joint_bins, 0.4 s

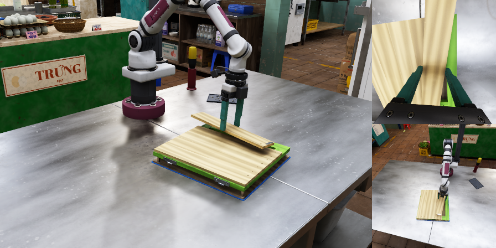R joints -3 40 94 -20 55 -4, 435 8 83, -1 -7 -100, 6 100 -7, 56. Camera 1113 -875 559, -65 65 -40, 70 71 2

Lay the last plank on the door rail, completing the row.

113 149 104 126 131 109 149
